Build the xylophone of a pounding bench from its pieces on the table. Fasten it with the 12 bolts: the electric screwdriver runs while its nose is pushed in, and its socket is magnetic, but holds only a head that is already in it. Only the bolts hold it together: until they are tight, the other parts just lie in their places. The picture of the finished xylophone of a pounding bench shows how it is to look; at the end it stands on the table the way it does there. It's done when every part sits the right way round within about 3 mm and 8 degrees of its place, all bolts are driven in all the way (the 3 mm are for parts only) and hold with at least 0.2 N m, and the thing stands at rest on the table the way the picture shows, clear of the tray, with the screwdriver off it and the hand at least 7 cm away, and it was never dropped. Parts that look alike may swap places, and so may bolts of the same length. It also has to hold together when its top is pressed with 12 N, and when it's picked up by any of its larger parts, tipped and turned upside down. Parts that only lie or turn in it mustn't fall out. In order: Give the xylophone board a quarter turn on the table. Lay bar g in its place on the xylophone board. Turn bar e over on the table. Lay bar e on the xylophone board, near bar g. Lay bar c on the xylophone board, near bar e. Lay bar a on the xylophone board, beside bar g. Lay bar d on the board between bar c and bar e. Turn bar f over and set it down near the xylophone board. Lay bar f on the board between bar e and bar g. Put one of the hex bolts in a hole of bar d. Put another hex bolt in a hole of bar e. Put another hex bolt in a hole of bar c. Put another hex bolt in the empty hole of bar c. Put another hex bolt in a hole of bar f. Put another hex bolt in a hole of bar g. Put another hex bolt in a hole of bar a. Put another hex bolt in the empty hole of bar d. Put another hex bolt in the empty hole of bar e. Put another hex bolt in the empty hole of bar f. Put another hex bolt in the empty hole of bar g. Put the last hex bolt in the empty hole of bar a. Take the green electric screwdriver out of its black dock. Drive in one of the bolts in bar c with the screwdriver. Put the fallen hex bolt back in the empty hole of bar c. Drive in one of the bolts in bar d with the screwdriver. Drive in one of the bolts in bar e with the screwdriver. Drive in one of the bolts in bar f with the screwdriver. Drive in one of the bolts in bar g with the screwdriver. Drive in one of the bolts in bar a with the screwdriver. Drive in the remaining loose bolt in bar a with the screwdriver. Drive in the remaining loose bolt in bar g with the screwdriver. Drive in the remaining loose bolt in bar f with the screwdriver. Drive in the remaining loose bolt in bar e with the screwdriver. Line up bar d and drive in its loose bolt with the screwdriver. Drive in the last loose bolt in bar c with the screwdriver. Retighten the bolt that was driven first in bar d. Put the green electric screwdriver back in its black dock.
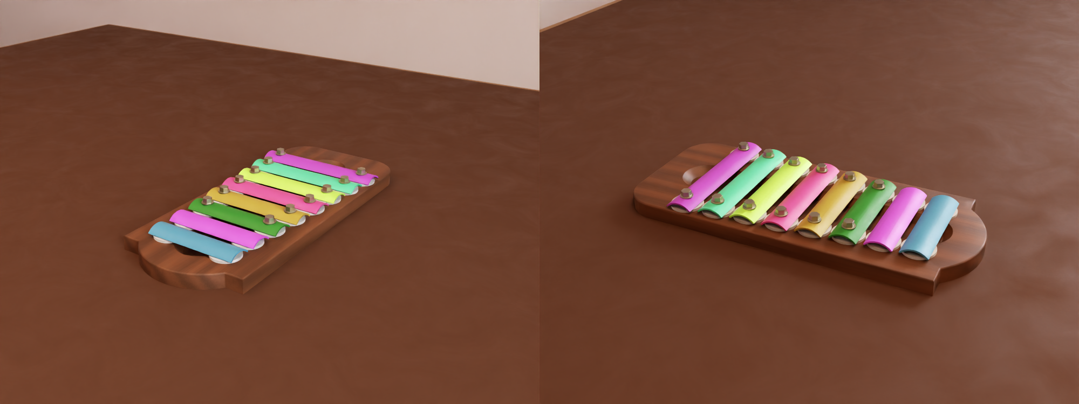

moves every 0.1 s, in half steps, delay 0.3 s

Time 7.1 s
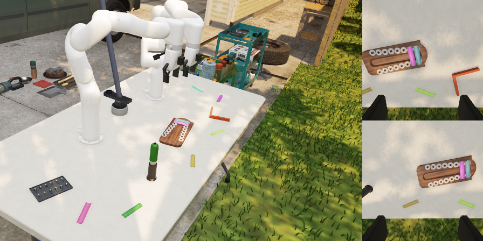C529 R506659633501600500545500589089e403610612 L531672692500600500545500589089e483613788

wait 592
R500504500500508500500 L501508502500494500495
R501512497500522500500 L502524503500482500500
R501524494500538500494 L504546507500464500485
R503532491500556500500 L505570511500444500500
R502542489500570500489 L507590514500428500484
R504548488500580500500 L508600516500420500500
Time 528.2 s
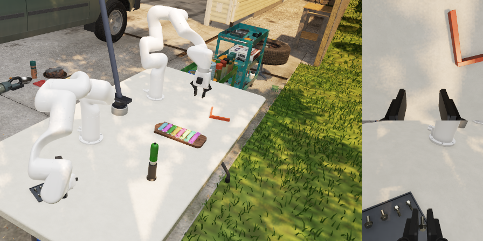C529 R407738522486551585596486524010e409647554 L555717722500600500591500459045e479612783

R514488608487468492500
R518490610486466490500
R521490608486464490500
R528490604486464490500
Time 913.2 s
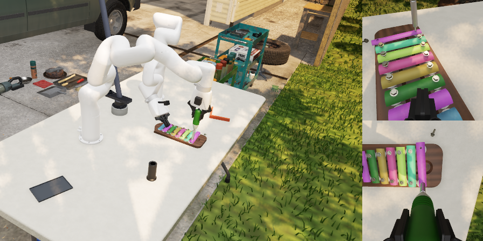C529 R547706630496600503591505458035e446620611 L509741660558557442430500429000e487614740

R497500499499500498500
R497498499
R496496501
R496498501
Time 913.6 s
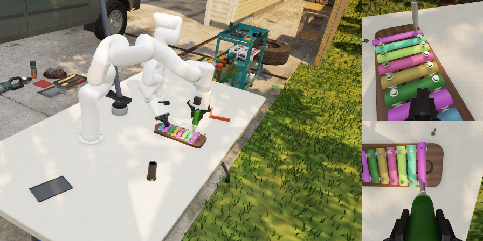C529 R546706630497600502591504458035e445619611 L509741660558557442430500429000e487614740

R496498501499500498500
R496500501
R497496499
R497496499
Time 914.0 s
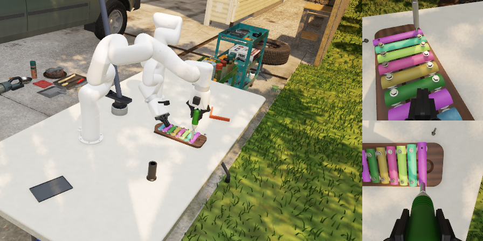C529 R545706630498600502591502458035e444618612 L509741660558557442430500429000e487614740

R496498501501500497500 L502512503
hold
R496498501499500498500
L501510504
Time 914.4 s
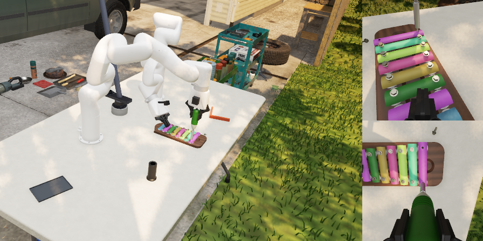C529 R544706630499600502591502458035e443618612 L509741660558557442430500429000e487614740

hold
hold
hold
hold
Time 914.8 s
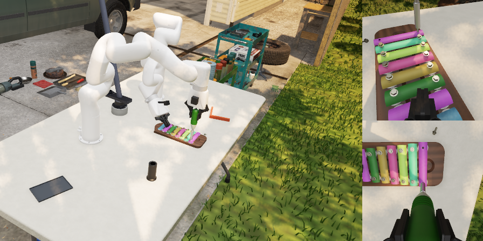C529 R543706630500600501591500458035e442617612 L509741660558557442430500429000e487614740

hold
hold
hold
hold
hold
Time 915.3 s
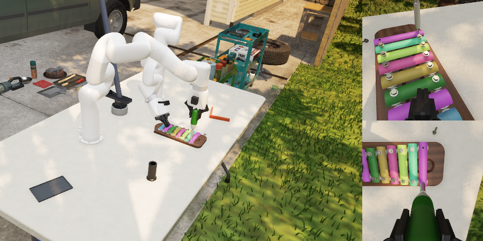C529 R543706630500600501591500458035e442617612 L509741660558557442430500429000e487614740

hold
hold
hold
hold
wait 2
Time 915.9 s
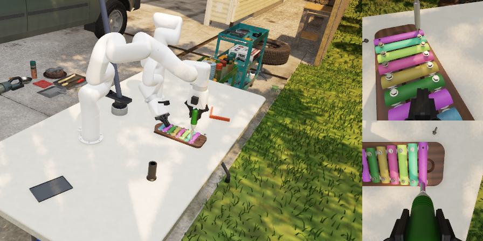C529 R543706630500600501591500458035e442617612 L509741660558557442430500429000e487614740

hold
hold
hold
hold
hold
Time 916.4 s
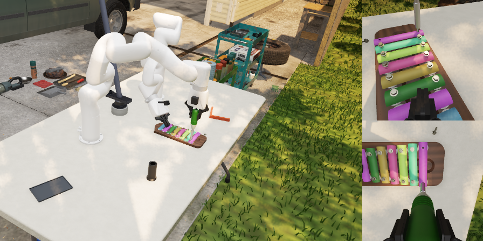C529 R543706630500600501591500458035e442617612 L509741660558557442430500429000e487614740

hold
hold
hold
hold
hold
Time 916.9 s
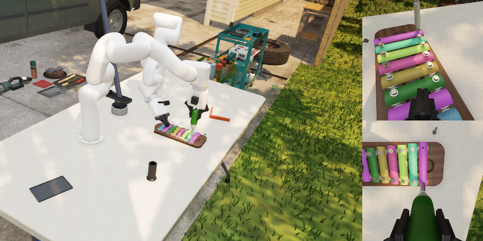C529 R543706630500600501591500458035e442617612 L509741660558557442430500429000e487614740

hold
hold
hold
hold
hold
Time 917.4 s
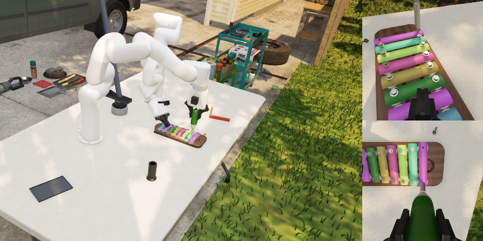C529 R543706630500600501591500458035e442617612 L509741660558557442430500429000e487614740

hold
hold
hold
hold
hold
